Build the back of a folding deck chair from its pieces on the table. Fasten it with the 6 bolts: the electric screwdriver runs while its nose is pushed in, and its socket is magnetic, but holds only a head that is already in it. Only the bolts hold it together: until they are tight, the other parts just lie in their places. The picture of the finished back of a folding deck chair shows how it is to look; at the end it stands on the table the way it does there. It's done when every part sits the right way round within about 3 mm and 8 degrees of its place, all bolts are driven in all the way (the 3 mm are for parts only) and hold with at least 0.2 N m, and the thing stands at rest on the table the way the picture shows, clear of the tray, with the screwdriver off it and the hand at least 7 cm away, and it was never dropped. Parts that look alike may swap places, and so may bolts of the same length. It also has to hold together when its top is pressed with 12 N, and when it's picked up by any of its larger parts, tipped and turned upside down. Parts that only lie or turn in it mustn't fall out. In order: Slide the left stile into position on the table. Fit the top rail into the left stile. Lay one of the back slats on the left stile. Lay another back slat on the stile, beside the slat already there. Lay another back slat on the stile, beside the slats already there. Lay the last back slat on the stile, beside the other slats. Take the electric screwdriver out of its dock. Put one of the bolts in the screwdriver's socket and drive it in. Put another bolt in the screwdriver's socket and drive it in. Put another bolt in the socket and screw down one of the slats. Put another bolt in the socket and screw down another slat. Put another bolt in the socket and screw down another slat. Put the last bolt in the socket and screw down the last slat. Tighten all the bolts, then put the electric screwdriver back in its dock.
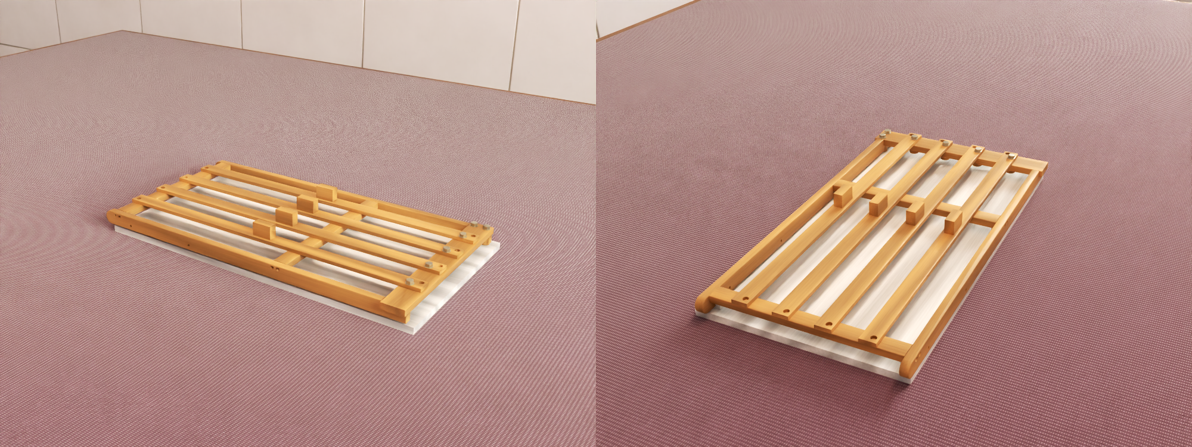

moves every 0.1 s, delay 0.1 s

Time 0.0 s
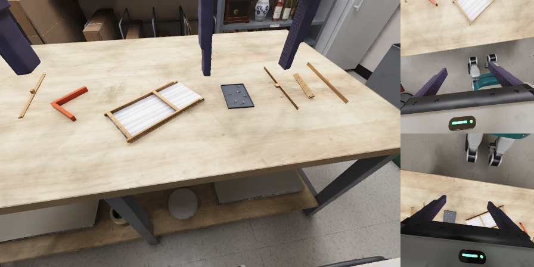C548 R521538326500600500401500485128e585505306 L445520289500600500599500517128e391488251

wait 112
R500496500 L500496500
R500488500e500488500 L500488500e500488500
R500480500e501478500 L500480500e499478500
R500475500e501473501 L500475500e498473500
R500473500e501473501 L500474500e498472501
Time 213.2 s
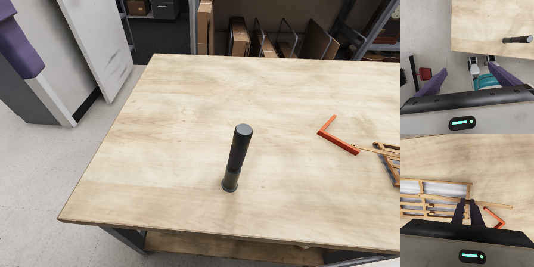C548 R653602320499600499405499532017e639534247 L445521289499600500599501516128e391488251

R545500482500496499500e501503493
R545501482500497499500
R541504483500497499500
R535508486
R525514491500499499500
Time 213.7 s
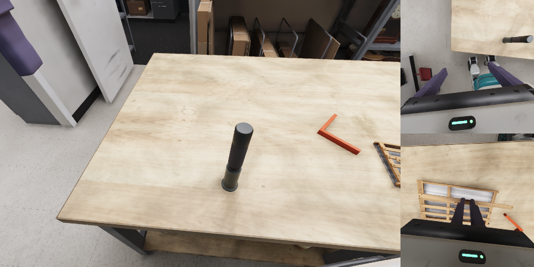C548 R676603310499600500404499527017e639534246 L445521289499600500599501516128e391487251

R516519494
R510517497
R505512499
R502506499
R500502499
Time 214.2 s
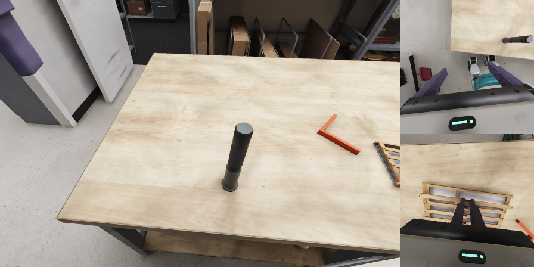C548 R681610308500600499404500526017e639535247 L445521289499600500599501516128e391487251

R500500500
hold
hold
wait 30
R500502500500499500500
R499505500501499500500
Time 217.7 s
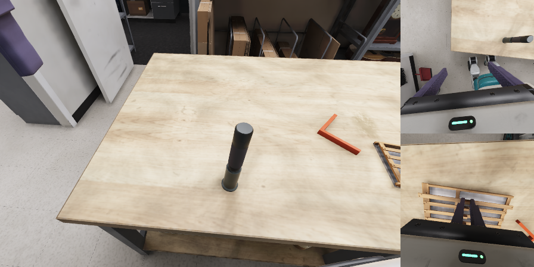C548 R681610308500600500404500526017e639535247 L445521289499600500599501516128e391487251

R499507500
R500508500501500500500
R500507501501500500500
R500504501
R500502500
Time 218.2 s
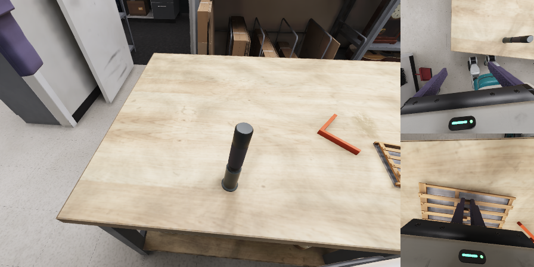C548 R681614308500600501403500526017e639535247 L445521289499600500599501516128e391487251

hold
hold
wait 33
R500501500
R500502500
R500502500
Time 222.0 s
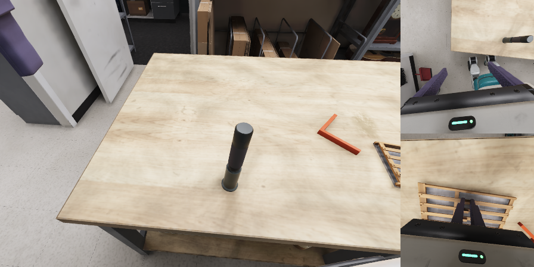C548 R681615308500600501403500526017e639535247 L445521289499600500599501516128e391487251

hold
R500501500500500500515
R500502500500500500510
hold
hold
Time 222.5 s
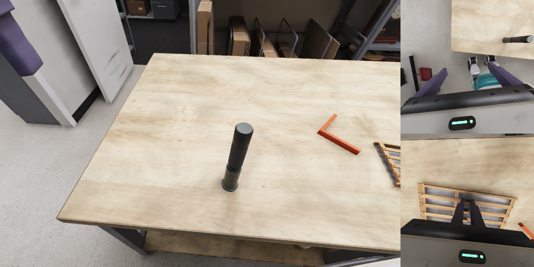C548 R681615308500600501403500526017e639535247 L445521289499600500599501516128e391487251

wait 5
R500500500
hold
hold
hold
R500498500500500500505
R500492500
R500487500500500500503
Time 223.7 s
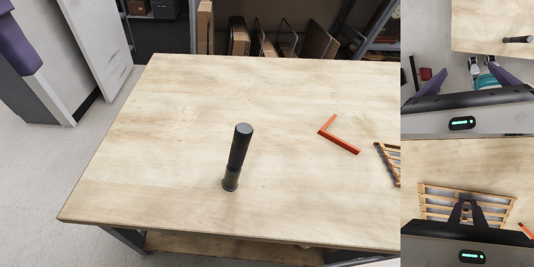C548 R681614308500600501403500526027e639535247 L445521289499600500599501516128e391487251

R500486500
R500488500
hold
R500499500
hold
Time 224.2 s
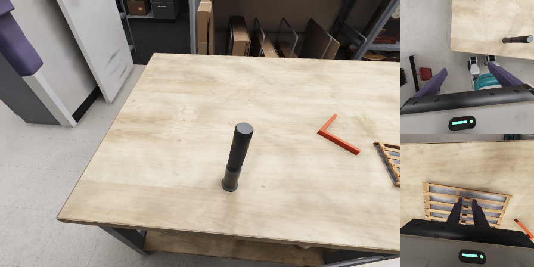C548 R681609309500600501403500526030e639534246 L445521289499600500599501516128e391487251

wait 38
R498498500 L501500500
R488491501500498500500 L506503502500502500500e504496499
R476485503500495500500 L513506504500504500492e508492500
R463487505500489500500 L525511508500508500500
R455492505500483500500 L535516511500511500485
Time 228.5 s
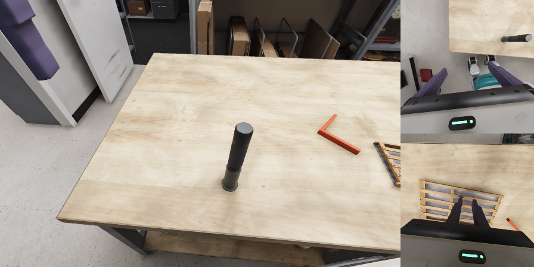C548 R671604310501600502401500517030e639533241 L452523291499600500600501510128e395485253

R452495505499480501500 L541520513500513500500e523495522
R451495506499480501500 L543520513501514499484
R451494506500480501500 L544520514501514499500
R451495506500480501500 L544519514500514499493
R451496506499479501500 L544519514500514499500e533502524
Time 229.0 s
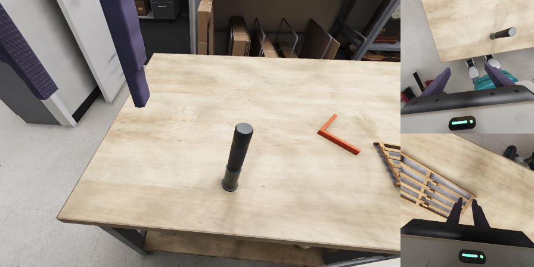C548 R644601313500600501402501480030e639532237 L475534298499600500599501484099e410484267

R450495506499479501500 L543520514500514499494
R451495506500480501500 L542521514501513500500
R451495506500480500500 L543521513501513499493
R451495506499480500500 L543520512501514499500e536508518
R451495506499480501500 L543519513500514499493
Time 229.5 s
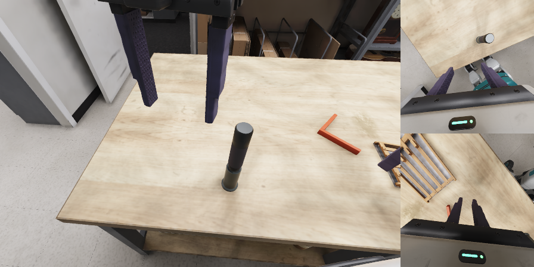C548 R620599316501600501415501447030e639533242 L496544305499600500592501461086e425487277

R451495506500480501500 L543519514500514499500
R451495506500480501500 L543520514501513499495e540513511
R452494506499480501500 L538518512501512499500
R452494506500480500500 L532515510501511500500
R451494506500480500500e489502536 L523511508501507499500
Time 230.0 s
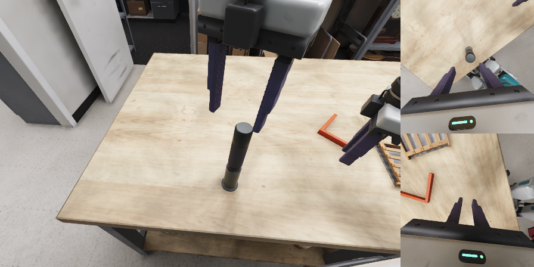C548 R590595320501600500444501417030e636536261 L520555312499600499578500438074e451495285

R452495506500481500500 L513506506501504499500
R456495505500483501500 L505503503
R463496504499485501500e485501530 L502501501501501500503
R475497503499489500500 Le500501498
R485498503500493500500e493499512
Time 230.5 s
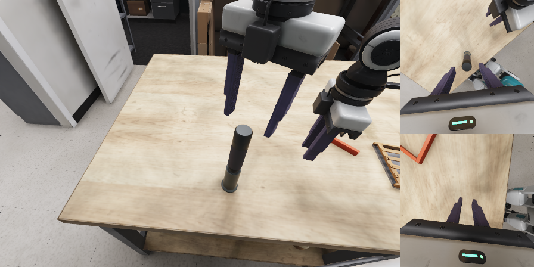C548 R569594323501600500472500404030e628539279 L524558313499600501576501435077e455497286

R493499501 L500500500500500500495e500501499
Re500496500
Le500504499
Re501496498 L500499500500499500505
Le500503499
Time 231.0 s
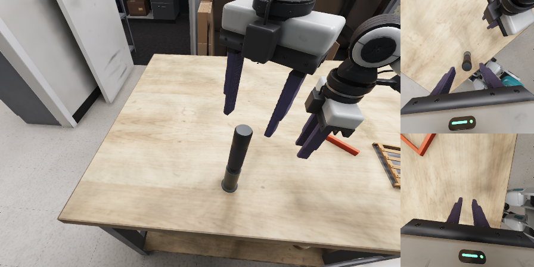C548 R567594323501600500474500403030e627539280 L524559313499600500576501435072e454497286

Re501497499
Le500504498
Re501496499
L499500500
hold
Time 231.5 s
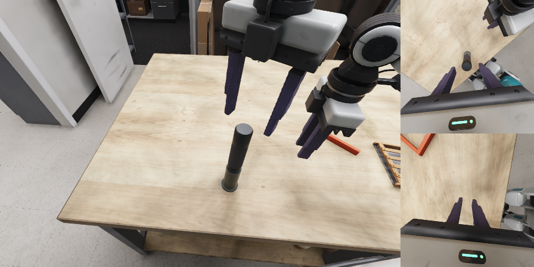C548 R567594323501600500474500403030e627538280 L523558313499600501576501435072e454497285

L500501500
hold
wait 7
L500501500500500500496
L499507500
L498514500500500499491
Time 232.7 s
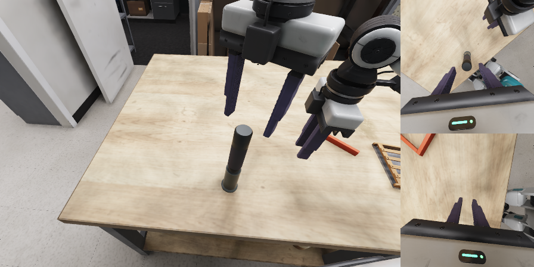C548 R567594323501600500474500403030e627538280 L523560313499600501576501435072e454497286

L499524500
L500532499500500500488
L500535499
L499536500500500500496e498512506
L499536501
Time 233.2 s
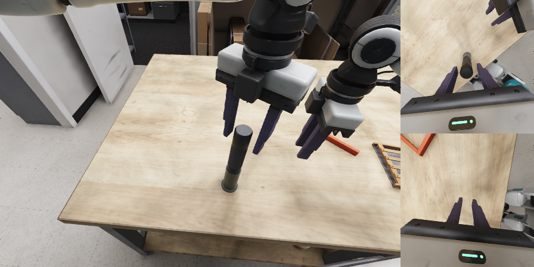C548 R567594323501600500474500403030e627538280 L523576313499600500576501435056e452504290

L500535500500501500497
L500532500
L499527500
L500519500
L501511500e501502501
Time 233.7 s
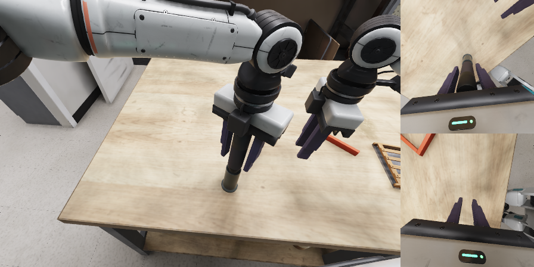C548 R567594323501600500474500403030e627538280 L523592313499600500576501434053e452511292

hold
hold
L500500500
L500500500500500500460
L500500500500500500460
L500500500500500500460
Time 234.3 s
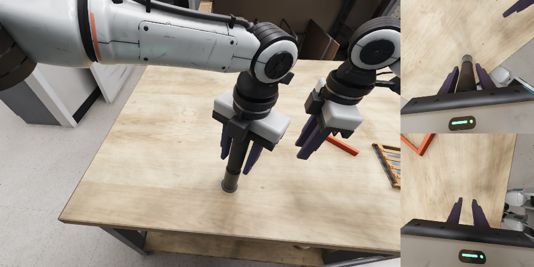C548 R567595323501600500474500403030e627538280 L523594313499600500576501434047e452511293

L500500500500500500460
L500500500500500500490
L500500500500500500490
L500500500500500500490
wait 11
L500498500
L500494500
L500486500
R500500500 L500475500
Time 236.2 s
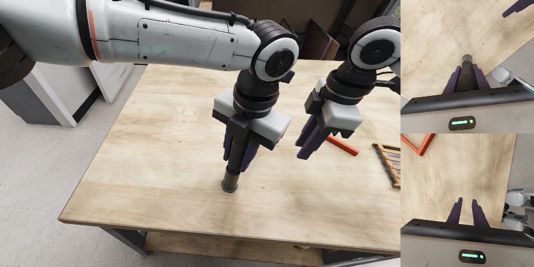C548 R567595323501600500474500403030e627538280 L523592313499600500575501434037e452511292

L500464500
L500456500e499481492
L500456500
L500460500
L500467499e502486492
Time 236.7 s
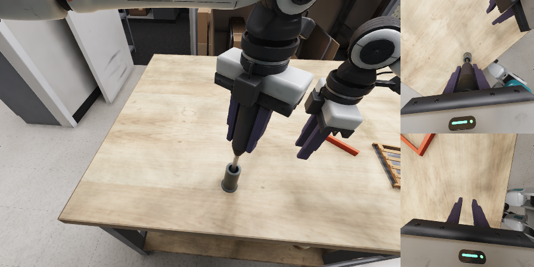C548 R567594323501600500474500403030e627538280 L523572313499600500576501434037e452503289

L500477500
L500487500
L500495500
L500498500
hold
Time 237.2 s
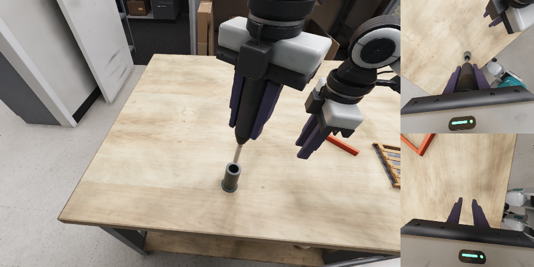C548 R567594323501600500474500403030e627538280 L523563313499600501576501435037e453499287

hold
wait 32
L498498500
L492498499
L483498499
L469498498e468495499
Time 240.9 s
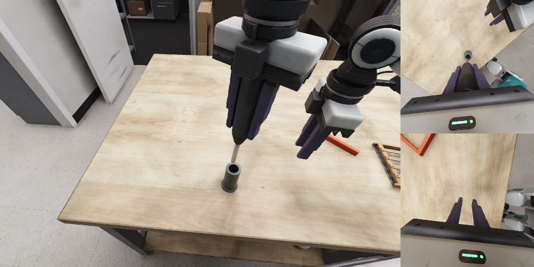C548 R567594323501600500474500403030e627538280 L519563313499600501576501435037e449498287

L458499496
L452498495499499500500
L449498495e452498492
L449498496
L449497495
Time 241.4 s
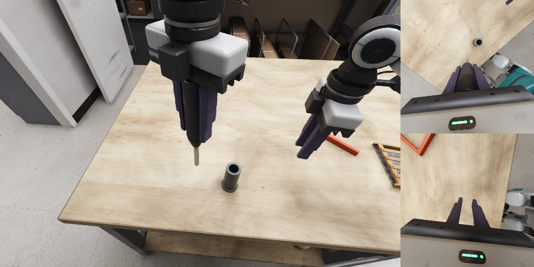C548 R567594323500600500474500403030e627538280 L493563311500600500576500435037e423497284

L450497495e456502484
L450497495
L451497495
L452498495e462506477
L456498495
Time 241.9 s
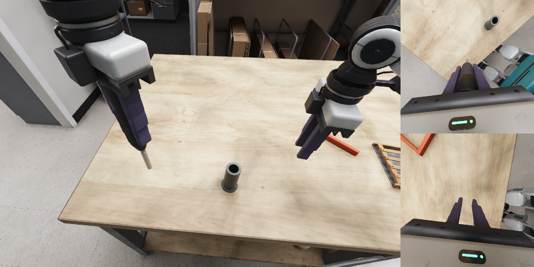C548 R567594323501600500474500403030e628538280 L466563308500600500576500435037e400500273

L463497496
L474497498
L485498500
L493499500
hold
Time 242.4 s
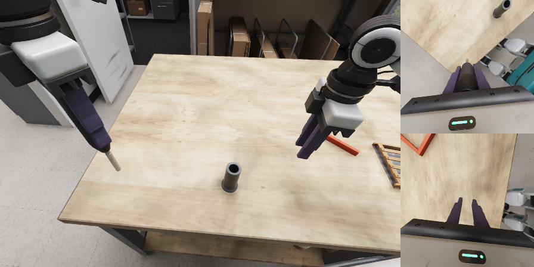C548 R567594323501600500474500403030e627538280 L453562307500600500576500435037e391503267

hold
hold
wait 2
R499500501 L500498499 B500500505
R496500502500499500500 L497498498 B500500512
R492500504500498500500 L493499496500498500500 B500500520
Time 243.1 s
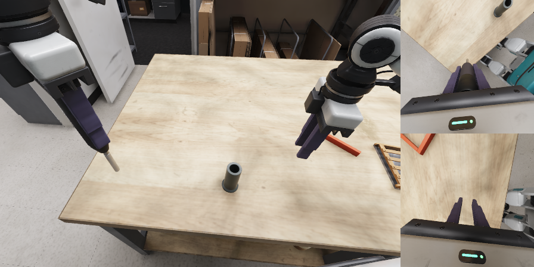C548 R567594324501600500475500403030e627538280 L453562307499600500576500435037e390503267

R489500506500497500500 L490499495500497499500 B500500527
R487500507500496500500 L490499494500497499500e491499490 B500500534
R487499507500496500500 L490498493500496500500 B500500542
R487500506500497500500 L490498493500496501500 B500500549
R488500506501497500500 L490499494500497500500 B500500554
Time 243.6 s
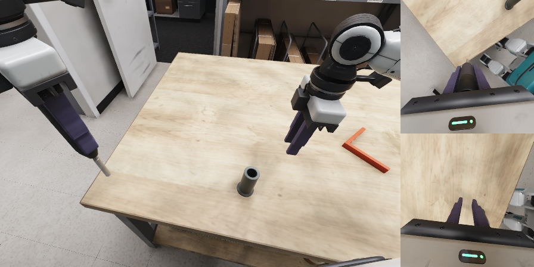C548 R560595327501600499481499402030e622539287 L448563304500600500580500440037e386504262

R489500505501497500500 L491499494500497500500 B500500560
R490499505500498500500 L492499494 B500500565
R490499504500498500500 L493498495500498500500 B500500570
R491500504500498500500 L494498495499498500500 B500500573
R492500503501498500500 L494499495500498500500 B500500577
